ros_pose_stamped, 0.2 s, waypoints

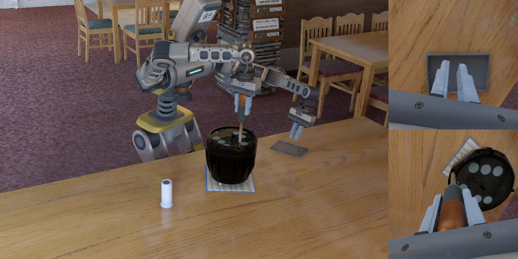R 507 -176 347, 0 0 -100, -100 -8 0, 31. L 503 243 90, -11 -27 -96, -99 7 9, 14. Base. Camera 1382 -1405 991, -60 67 -44, 74 68 2
right_pose: {position: {x: 0.5069, y: -0.1757, z: 0.3474}, orientation: {x: -0.736, y: 0.677, z: 0.001, w: 0.001}}
right_gripper: {position: 0.0306}
left_pose: {position: {x: 0.5032, y: 0.2434, z: 0.0896}, orientation: {x: 0.680, y: -0.718, z: 0.062, w: 0.133}}
left_gripper: {position: 0.0142}
base: {forward: 0.0000, left: 0.0000, turn_left: 0.000}

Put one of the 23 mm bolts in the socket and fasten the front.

right_pose: {position: {x: 0.5067, y: -0.1759, z: 0.3479}, orientation: {x: -0.736, y: 0.677, z: 0.001, w: 0.001}}
right_gripper: {position: 0.0000}
left_pose: {position: {x: 0.5069, y: 0.2577, z: 0.0800}, orientation: {x: 0.586, y: -0.805, z: 0.047, w: 0.078}}
base: {forward: 0.0002, left: 0.0000, turn_left: 0.000}
